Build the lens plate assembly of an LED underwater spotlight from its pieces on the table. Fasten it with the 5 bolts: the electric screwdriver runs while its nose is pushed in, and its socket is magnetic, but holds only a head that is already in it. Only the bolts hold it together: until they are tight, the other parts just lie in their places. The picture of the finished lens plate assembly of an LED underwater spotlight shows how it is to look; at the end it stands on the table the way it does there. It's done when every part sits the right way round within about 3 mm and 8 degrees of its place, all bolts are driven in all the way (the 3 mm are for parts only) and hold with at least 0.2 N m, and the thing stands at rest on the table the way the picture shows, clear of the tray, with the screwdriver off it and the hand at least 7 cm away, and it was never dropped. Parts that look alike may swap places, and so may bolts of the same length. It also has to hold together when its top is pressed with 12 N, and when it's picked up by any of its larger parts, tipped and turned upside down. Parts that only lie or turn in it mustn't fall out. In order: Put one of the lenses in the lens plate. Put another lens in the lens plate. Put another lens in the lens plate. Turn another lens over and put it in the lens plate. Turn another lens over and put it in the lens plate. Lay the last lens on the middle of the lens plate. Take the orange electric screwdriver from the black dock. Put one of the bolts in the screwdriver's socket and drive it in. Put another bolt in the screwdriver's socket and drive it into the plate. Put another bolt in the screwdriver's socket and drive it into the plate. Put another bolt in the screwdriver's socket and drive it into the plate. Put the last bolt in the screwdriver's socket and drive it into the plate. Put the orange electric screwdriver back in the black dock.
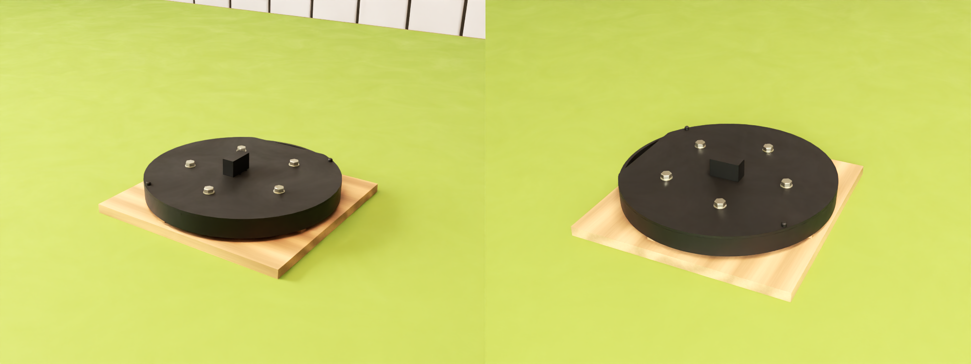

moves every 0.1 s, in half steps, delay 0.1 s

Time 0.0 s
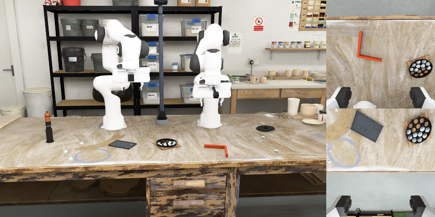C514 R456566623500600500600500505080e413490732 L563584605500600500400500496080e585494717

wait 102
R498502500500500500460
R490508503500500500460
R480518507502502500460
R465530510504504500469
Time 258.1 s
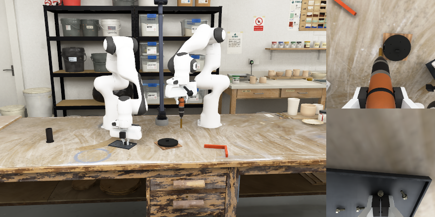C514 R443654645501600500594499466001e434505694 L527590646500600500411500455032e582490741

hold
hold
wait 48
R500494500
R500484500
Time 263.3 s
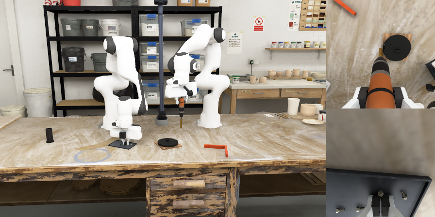C514 R443654645501600500594499466002e434505694 L527590646500600500411500455032e582490741

R502468500
R502454500502502500500
R510452497508512497500
R522460493516524493500
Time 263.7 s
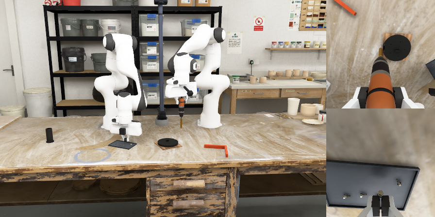C514 R443647645501600501594499465002e432501700 L527590646500600500411500455032e582490741

R533474490525534490500
R539486488529538484500
R541492489533538478500
R541494489534536474500
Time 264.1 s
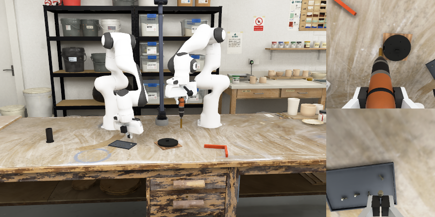C514 R450642643512598517582500443002e429499702 L527590646500600500410500455032e582490741

R541492489532534472500 L494500500
R541492489530534468500 L484502499
R541490487530532466500 L464504494
R541492487531530462500 L447506489
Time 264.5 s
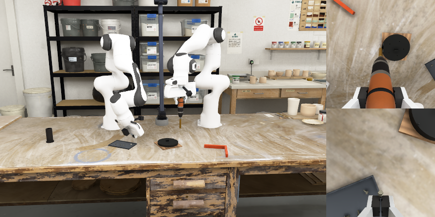C514 R458640640537588532566500425002e429502697 L525591646500600500411500455032e581490740

R539492486529528460500 L431508488
R539494488527526458500 L421510487
R537492486525524456500 L417510487
R537492486525524454500 L419510485
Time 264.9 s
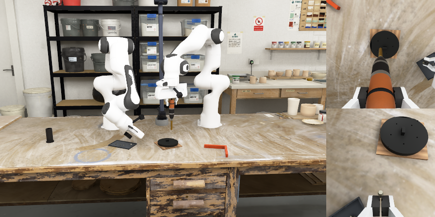C514 R467638638565566538550500414002e427506689 L510593643501600500411501455032e578492730

R537492486523522453500 L423508485
R541492489521520451500 L429508485
R547496493517516459500 L445506488
R552500501512512469500 L462504496
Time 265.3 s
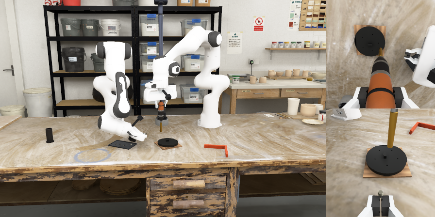C514 R475637635586536535537500407002e425513680 L495595640501600501411501455032e572495719

R555506512505508480500e515522483 L482502499
R549514517
R541512517
R531508512502500500500
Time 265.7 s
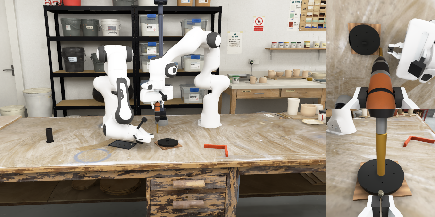C514 R485638638591525532533499406002e427518675 L491595640500600500410500455032e570497716

R516504505
R508504503500500500500 L500498498
hold
R500500500
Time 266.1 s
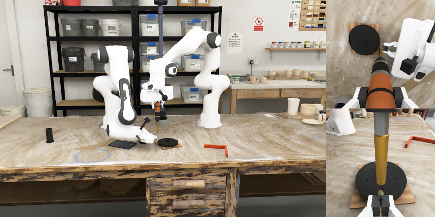C514 R489639639591524532533500406002e428519675 L491595640500600500411500455032e570497716

hold
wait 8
L494500498
L488502497
L486504497
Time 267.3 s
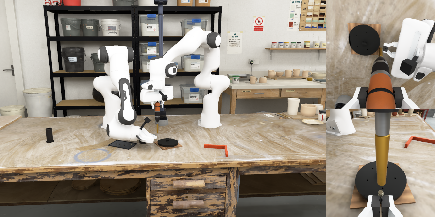C514 R488639639591524532533500406002e428519675 L491595640500600500411500455032e570497716

L490504497
L494504498
L498504500
hold
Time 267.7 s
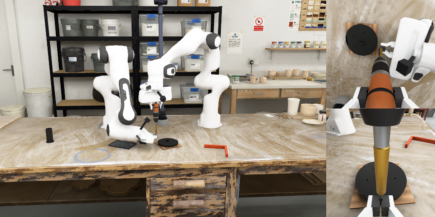C514 R488639639591524532533500406002e428519675 L489597639500600500411500455032e569498714

hold
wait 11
L500500500
L500502500
hold
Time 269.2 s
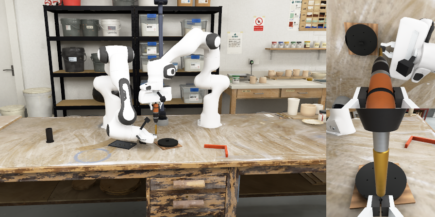C514 R488639639591524532533500406002e428519675 L489597639500600500411500455032e569498714

hold
L500500500
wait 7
R500498500
L500500500500502500500
L500500500500512500500
L502502500500528500500
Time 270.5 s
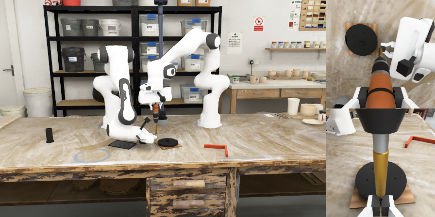C514 R488639639591525532533500406002e428519675 L489597639500600500410500457032e569498713

L502502502500548500500
L502502502500566500500
L502500500500574500500
L502500500500576500500
